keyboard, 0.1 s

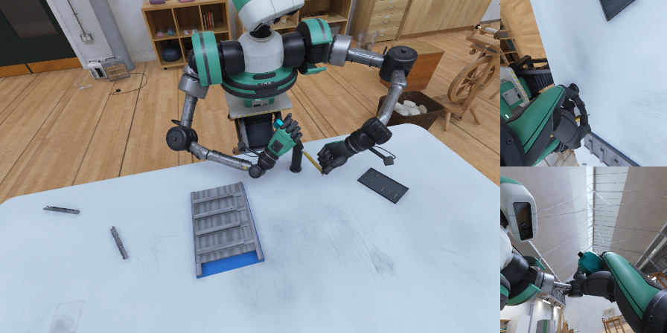R 132 469 688, 64 -22 74, 22 -87 -44, 0, tips 36 65 102, 20 36 71, 6 34 71, -9 29 68, -20 28 67. L 208 599 551, -74 58 -36, -3 -56 -83, 0, tips 19 -39 106, 21 -52 108, 7 -45 63, -10 -43 56, -22 -42 51. Base. Camera 694, -4 71 70, 100 5 0

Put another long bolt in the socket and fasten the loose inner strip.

L> r1 s1 k3 q3 j2
